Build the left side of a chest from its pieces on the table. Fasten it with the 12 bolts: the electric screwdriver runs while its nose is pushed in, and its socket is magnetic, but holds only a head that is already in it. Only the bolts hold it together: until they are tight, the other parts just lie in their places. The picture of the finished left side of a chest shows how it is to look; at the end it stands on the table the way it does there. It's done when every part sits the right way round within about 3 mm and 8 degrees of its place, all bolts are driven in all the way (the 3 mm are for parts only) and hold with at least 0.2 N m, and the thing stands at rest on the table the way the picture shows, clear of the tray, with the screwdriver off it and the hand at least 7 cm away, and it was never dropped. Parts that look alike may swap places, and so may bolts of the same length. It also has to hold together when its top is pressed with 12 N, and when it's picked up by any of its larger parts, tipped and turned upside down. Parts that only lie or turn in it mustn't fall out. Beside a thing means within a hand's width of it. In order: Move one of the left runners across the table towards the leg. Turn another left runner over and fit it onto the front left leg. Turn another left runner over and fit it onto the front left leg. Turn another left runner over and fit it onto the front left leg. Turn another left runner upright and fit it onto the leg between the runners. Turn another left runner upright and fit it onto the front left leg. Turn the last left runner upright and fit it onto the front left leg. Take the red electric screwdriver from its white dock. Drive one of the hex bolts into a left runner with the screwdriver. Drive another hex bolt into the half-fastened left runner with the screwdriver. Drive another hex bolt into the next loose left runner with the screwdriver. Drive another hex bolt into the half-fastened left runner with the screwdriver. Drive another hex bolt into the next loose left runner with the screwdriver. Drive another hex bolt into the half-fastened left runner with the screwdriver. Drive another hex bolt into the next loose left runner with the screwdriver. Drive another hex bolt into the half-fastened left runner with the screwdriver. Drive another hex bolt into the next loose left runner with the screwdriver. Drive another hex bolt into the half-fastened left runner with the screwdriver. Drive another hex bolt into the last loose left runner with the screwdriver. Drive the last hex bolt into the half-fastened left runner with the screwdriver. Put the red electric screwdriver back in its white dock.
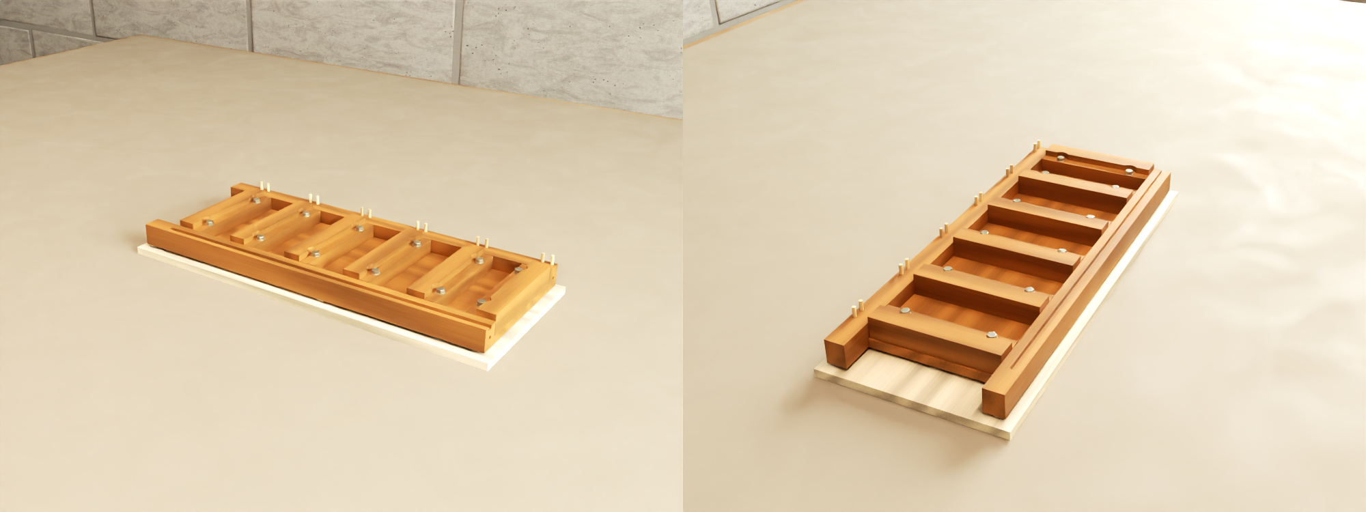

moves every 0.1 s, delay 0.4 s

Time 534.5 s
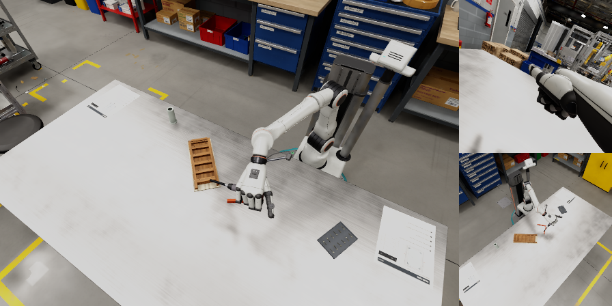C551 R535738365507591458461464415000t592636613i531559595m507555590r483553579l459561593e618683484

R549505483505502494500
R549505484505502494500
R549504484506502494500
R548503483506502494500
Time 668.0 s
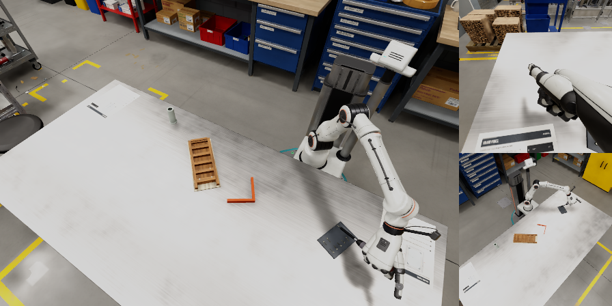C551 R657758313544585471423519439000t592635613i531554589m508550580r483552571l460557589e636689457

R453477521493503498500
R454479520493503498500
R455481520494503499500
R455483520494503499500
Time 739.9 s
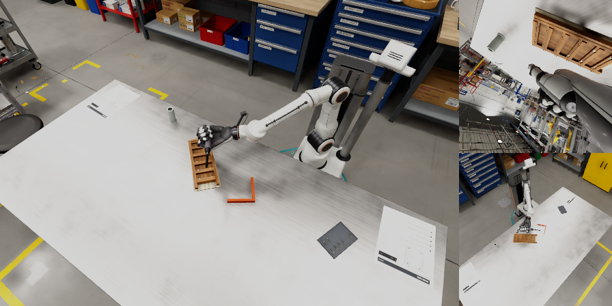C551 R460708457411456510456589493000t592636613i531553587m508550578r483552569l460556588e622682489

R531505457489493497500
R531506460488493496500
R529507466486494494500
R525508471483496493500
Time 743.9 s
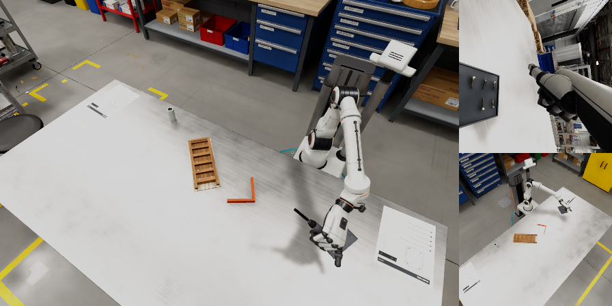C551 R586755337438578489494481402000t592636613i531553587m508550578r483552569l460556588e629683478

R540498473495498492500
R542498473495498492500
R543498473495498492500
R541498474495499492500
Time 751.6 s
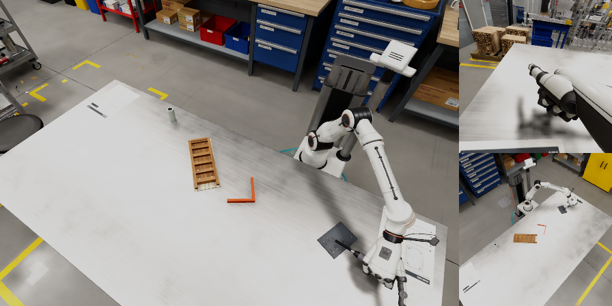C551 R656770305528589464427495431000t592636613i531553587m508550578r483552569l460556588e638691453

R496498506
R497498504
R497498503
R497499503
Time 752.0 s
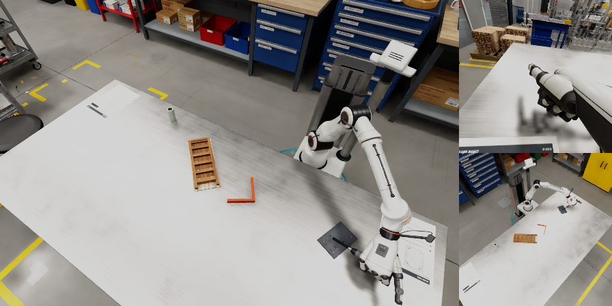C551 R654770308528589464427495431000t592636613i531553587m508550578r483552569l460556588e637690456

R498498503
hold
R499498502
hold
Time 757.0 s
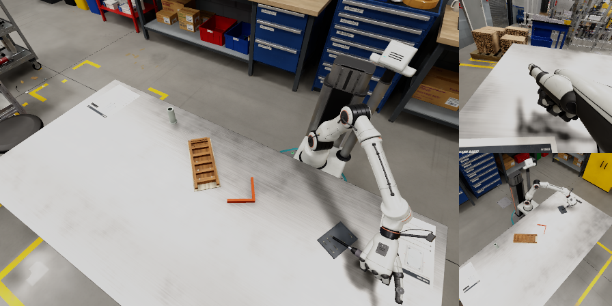C551 R654768308528589464427495431000t592636613i531553587m508550578r483552569l460556588e637690456

R478472513497501499500
R473475516496502498500
R465476519495503497500
R460477522494503497500
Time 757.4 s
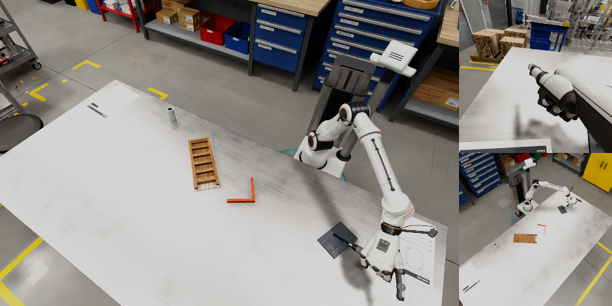C551 R652760309528588462427494432000t592636613i531553587m508550578r483552569l460556588e636688459

R458478525493504497500
R458479526493504497500
R458480526494504498500
R456481527494504498500
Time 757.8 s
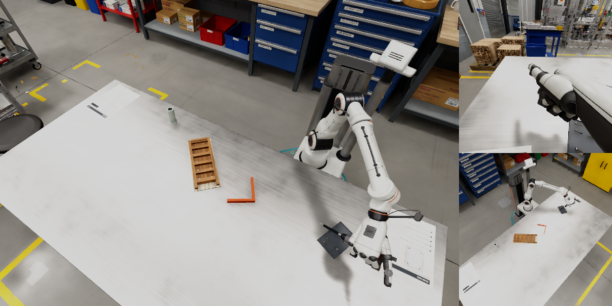C551 R639749316531583454424492435000t592636613i531553587m508550578r483552569l460556588e632684470

R457482527494503497500
R458482527494503497500
R463484524495503498500
R468487521496503498500
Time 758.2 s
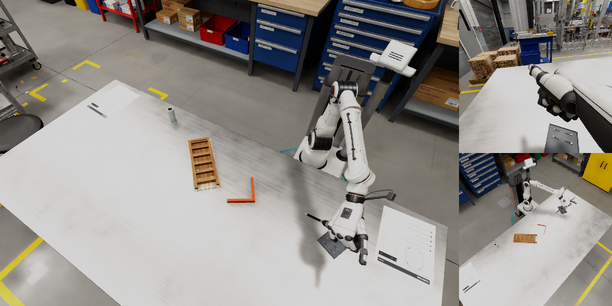C551 R620740326532575442420489441000t592636613i531553587m508550578r483552569l460556588e630682486

R471489519496503499500
R472489519496502499500
R472490519497502498500
R471489520497502498500
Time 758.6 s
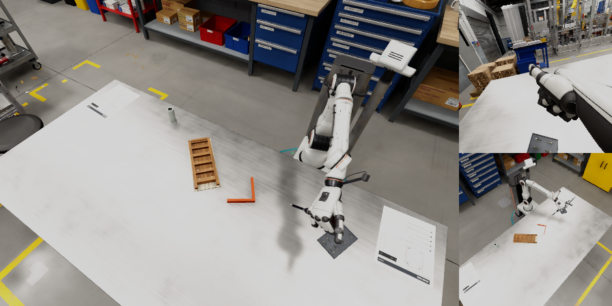C551 R603733337533567433417487446000t592636613i531553587m508550578r483552569l460556588e632682498

R469489521496502498500
R464487524495503498500
R461488527495503498500
R460486529494503498500
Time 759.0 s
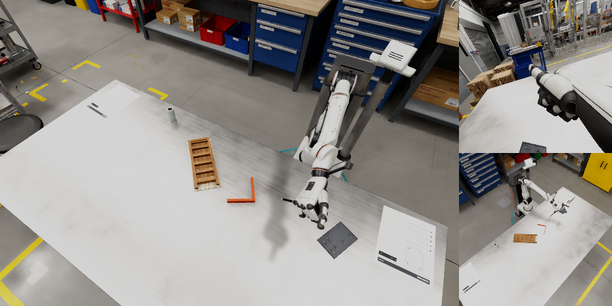C551 R591728345533560427415486450000t592636613i531553587m508550578r483552569l460556588e635682504

R459486529494503498500
R458488529494503498500
R459489529494503497500
R459488530495503497500
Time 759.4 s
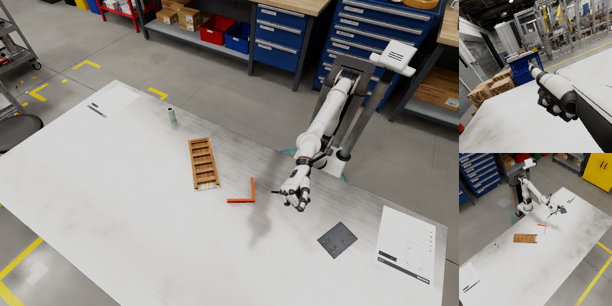C551 R576722355532552421412485455000t592636613i531553587m508550578r483552569l460556588e640683507

R459487529495503497500
R460488528494503497500
R460489528494503497500
R460489530494503497500
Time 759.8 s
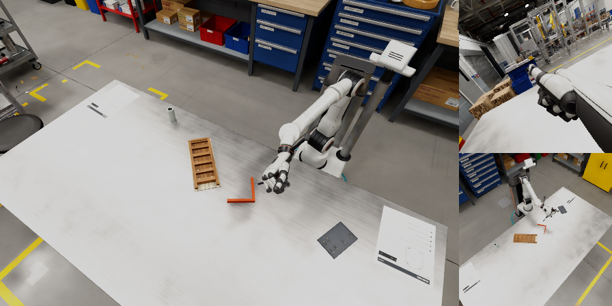C551 R558716368530541414409485461000t592636613i531553587m508550578r483552569l460556588e643683504

R461489531494503497500
R462489531494504497500
R463489531494504497500
R463489531494503497500
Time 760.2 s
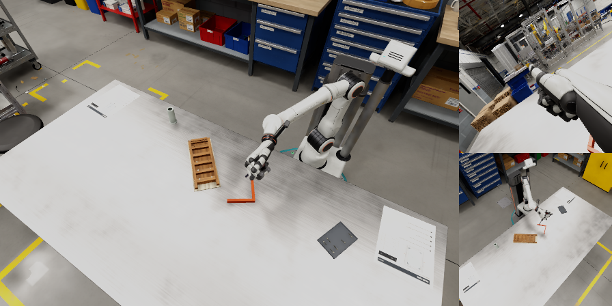C551 R539710381528530409407486466000t592636613i531553587m508550578r483552569l460556588e641682499

R462490531494503497500
R461491530494503497500
R461492531494503497500
R461492533494503497500
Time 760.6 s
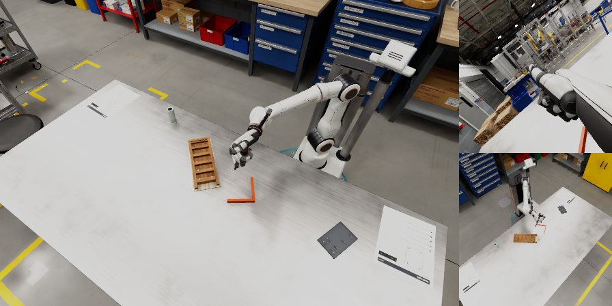C551 R523704395525519405405487473000t592636613i531553587m508550578r483552569l460556588e634681494

R463491532494503497500
R464492531494503497500
R466493528494503498500
R472495522496503498500
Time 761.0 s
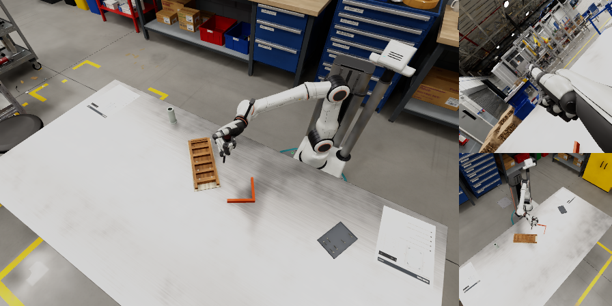C551 R505700409521509403403489478000t592636613i531553587m508550578r483552569l460556588e623682492

R479499518497503498500
R483506516497502499500
R486511513497502499500
R491513508
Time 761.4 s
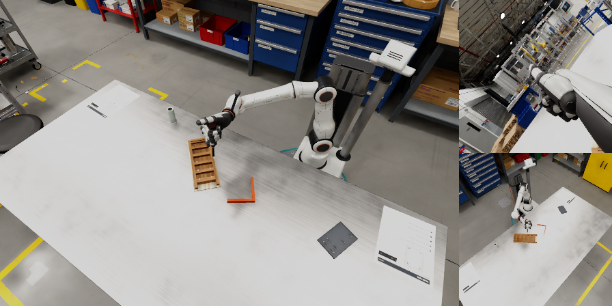C551 R489696422518498402402491482000t592636613i531553587m508550578r483552569l460556588e610684493

R497511503
R500508500
R501504499
R502501499501500500500
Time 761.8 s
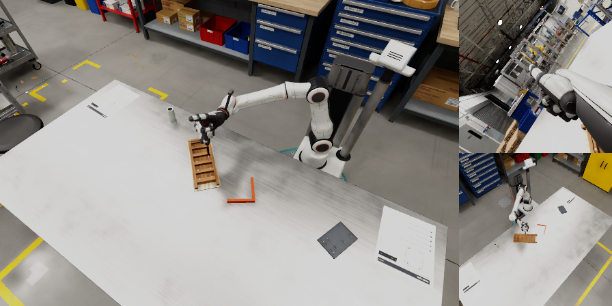C551 R481700428515493401401493485000t592636613i531553587m508550578r483552569l460556588e603686494

hold
R501499500
Rr499501498
hold
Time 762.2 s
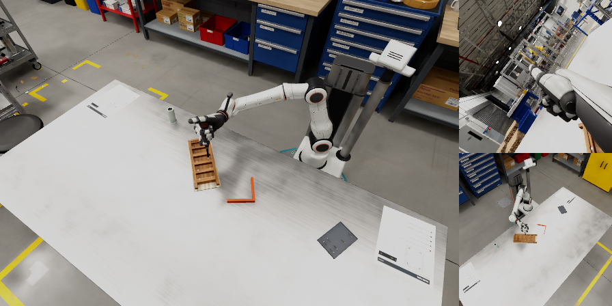C551 R481703429515493401401493485000t592636613i531553587m508550578r483552569l460556588e601686494

hold
Rr500501498
hold
hold
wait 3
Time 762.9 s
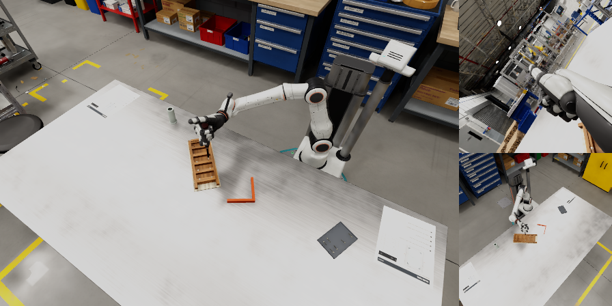C551 R481703429515493401401493485000t592636613i531553587m508550578r483552569l460556588e601686494

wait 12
R501501500
R501503499
R500503500
R500501500
R501501500
R501501500
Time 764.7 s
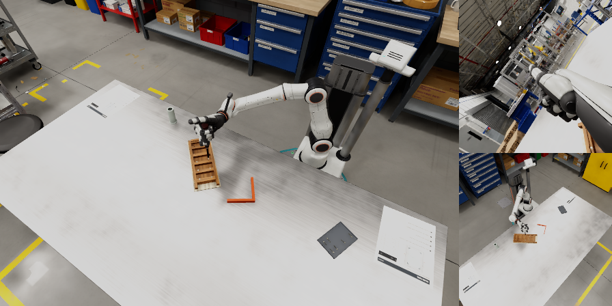C551 R481704429515493401401493485000t592636613i531553587m508550578r483552569l460556588e601686494

hold
R501500500
R502501500
R502502500
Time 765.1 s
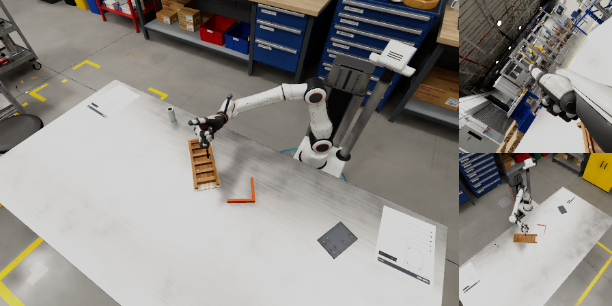C551 R481705429515493401401493485000t592636613i531553587m508550578r483552569l460556588e600687494

R501502500
R500503500
R501503500
Rl500501498
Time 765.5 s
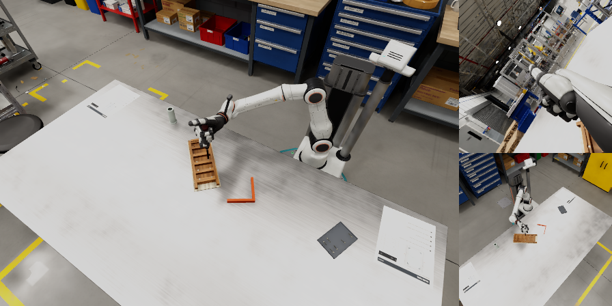C551 R481707429515493401401493485000t592636613i531553587m508550578r483552569l460556588e600687494

R501500500
hold
hold
R501498500
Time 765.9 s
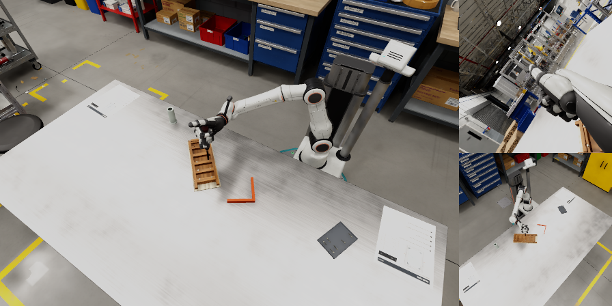C551 R480708429515493401401493486000t592636613i531553587m508550578r483552568l460556588e599687494

hold
hold
hold
hold
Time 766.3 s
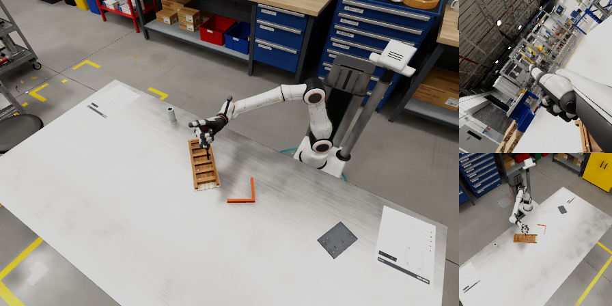C551 R480708428515493401401493485000t592636613i531553587m508550578r483552568l460556588e599687494

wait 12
R501499500
R501502500
R502504500
R502506499
R501506499
R500505499
hold
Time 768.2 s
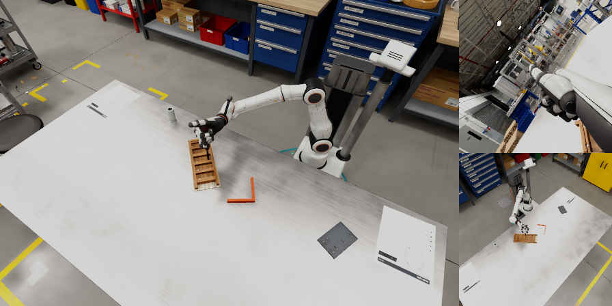C551 R480708428515493401401493485000t592636613i531553587m508551578r483552568l460556588e599687494

hold
R500504500
hold
hold
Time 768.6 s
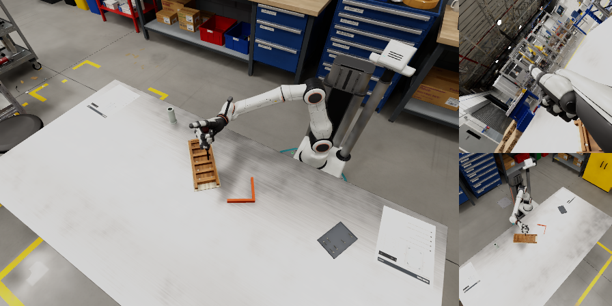C551 R481709428515494401401493485000t592636613i531553587m508551578r483552568l460556588e599687494

hold
hold
R500504500
hold
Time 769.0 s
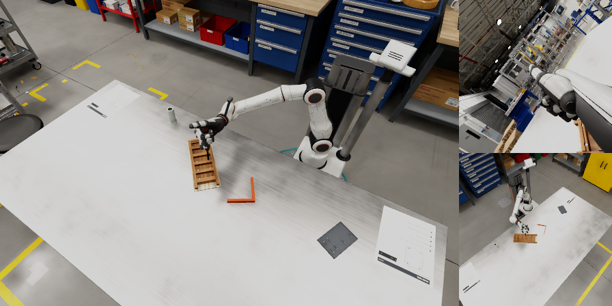C551 R481709428515494401401493485000t592636613i531553587m508551578r483552568l460556588e599687494

hold
R501504501
hold
R500504500
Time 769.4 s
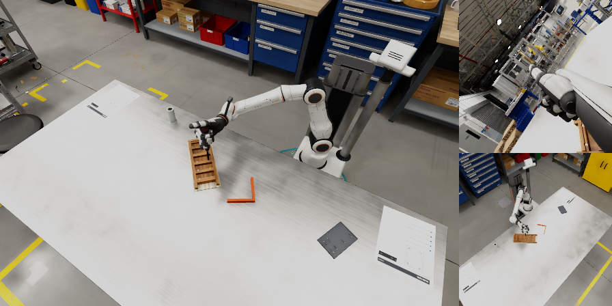C551 R481710428515494401401493485000t592636613i531553587m508551578r483552568l460556588e599687494

hold
R500504500
hold
R500504501
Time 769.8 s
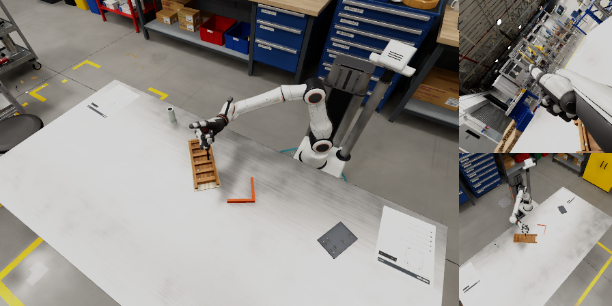C551 R481710428515494401401493485000t592636613i531553587m508551578r483552568l460556588e599687494

hold
R500505500
hold
hold
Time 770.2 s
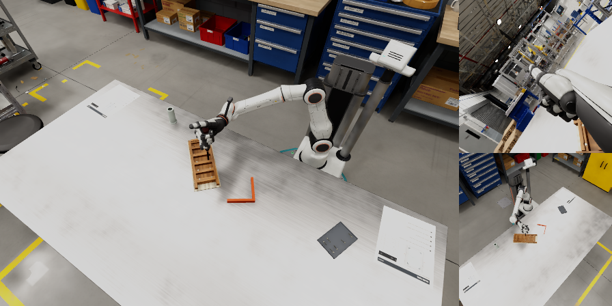C551 R481710428515494401401493485000t592636613i531553587m508551578r483552568l460556588e599687494

hold
hold
hold
hold
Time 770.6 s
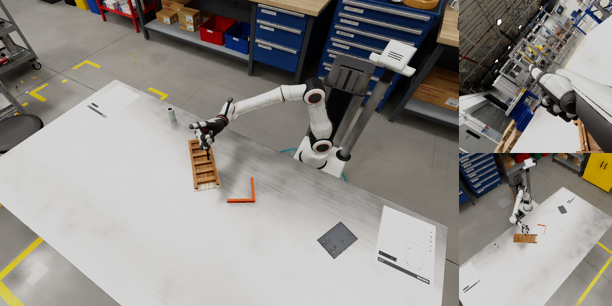C551 R481710428515494401401493485000t592636613i531553587m508551578r483552568l460556588e599687494

hold
R500505501
hold
R500504500
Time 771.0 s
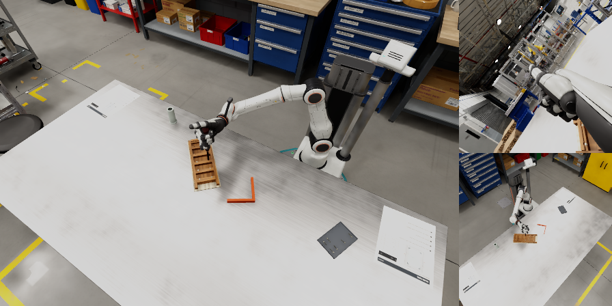C551 R481710428515494401401493485000t592636613i531553587m508551578r483552568l460556588e599687494

hold
hold
hold
R500505500
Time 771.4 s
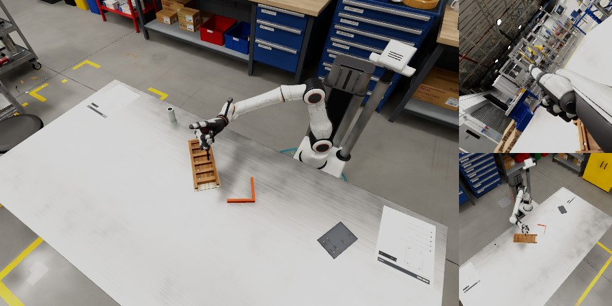C551 R481710428515494401401493485000t592636613i531553587m508551578r483552568l460556588e599687494

hold
hold
hold
hold
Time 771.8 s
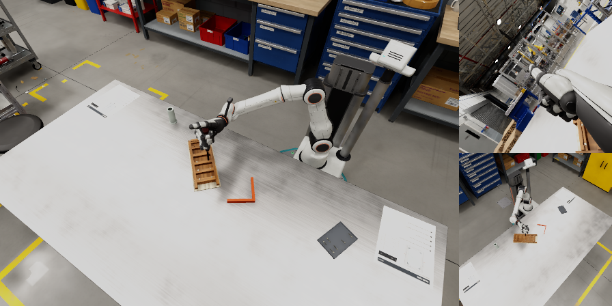C551 R481710428515494401401493485000t592636613i531553587m508551578r483552568l460556588e599687494

hold
R501505501
hold
R500504500
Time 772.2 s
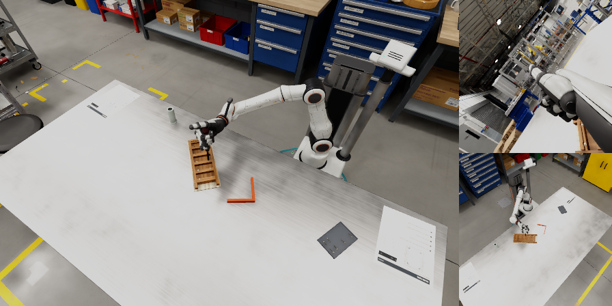C551 R481711428515494401401493485000t592636613i531553587m508551578r483552568l460556588e599687494

hold
Rm499504500r500501498l500501498
hold
hold
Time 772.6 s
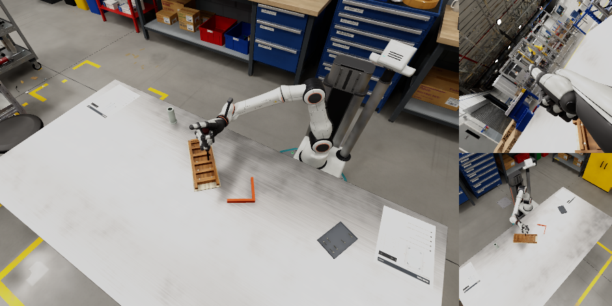C551 R481711428515494401401493485000t592636613i531553586m508551578r483552568l460556588e599687494

hold
hold
hold
hold
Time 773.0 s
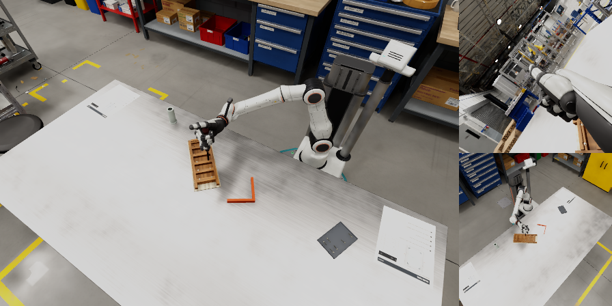C551 R481711428515494401401493485000t592636613i531553586m508551578r483552568l460556588e599687494

hold
hold
hold
hold
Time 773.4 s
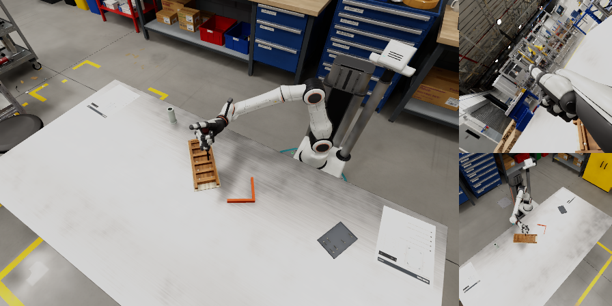C551 R481711428515494401401493485000t592636613i531553586m508551578r483552568l460556588e599687494

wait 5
R500503502
R499499506497500499500
R496495512495500498500
R492495520491500496500
R488495527486501494500
R487496530485501493500
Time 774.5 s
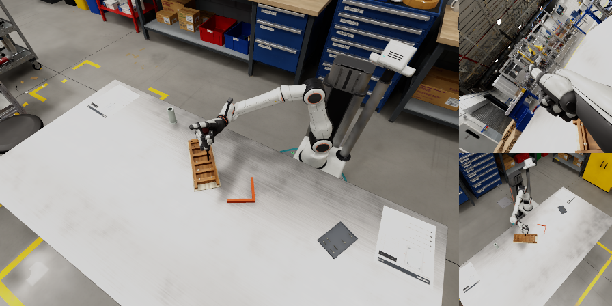C551 R481711428515494401401493485000t592636613i531553586m508551578r483552568l460556588e599687494

R487498531485501493500
R487500531485502494500
R487502530486503493500
R489503525488503494500
